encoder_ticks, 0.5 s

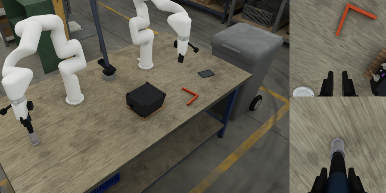R joints -3 -15 -58 134 -15 55 69, 251 -694 179, 1 0 -100, -87 50 -1, 34. L joints 7 -19 -3 131 -1 67 33, 440 308 259, 2 -1 -100, 49 -87 1, 14. Camera 1377 -847 1172, -57 50 -65, 66 75 1
2016,1875,1394,3572,1879,2673,2832,34,2128,1832,2010,3540,2038,2809,2425,14

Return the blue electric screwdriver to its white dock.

2017,1881,1390,3577,1882,2662,2829,0,2128,1832,2010,3540,2038,2809,2425,14
